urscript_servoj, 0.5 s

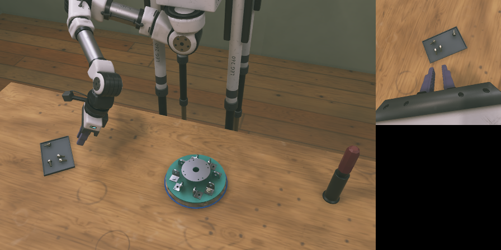R joints 83 109 -95 131 -109 84 112, 641 -210 93, 25 -45 -86, -87 -49 0, 19. Torso joints 545. Base. Camera 1236 345 869, -68 -23 -70, -31 95 -1
servoj([1.4456, 1.8996, -1.6639, 2.2873, -1.8963, 1.4678, 1.9538])
rq_move(212)
set_torso([0.545])
set_base([0.000, 0.000, 0.0000])

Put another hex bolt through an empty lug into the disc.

servoj([1.5418, 1.8781, -1.7807, 2.2331, -2.2254, 1.5319, 2.0173])
set_torso([0.539])
set_base([0.000, 0.000, 0.0001])
